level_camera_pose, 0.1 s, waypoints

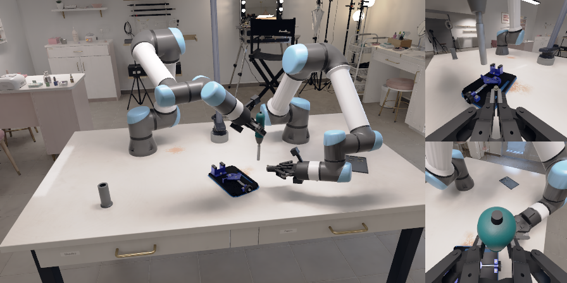R 163 511 1147, 62 67 39, 53 1 -85, 35. L 231 689 1147, -88 18 43, 44 2 90, 3. Camera 785, -1 44 90, 100 3 0
R541628537562567539553501415035 L558672537412518543544502590003

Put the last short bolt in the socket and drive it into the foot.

R544629537563567539553500415025 L554672537410518539540500592000
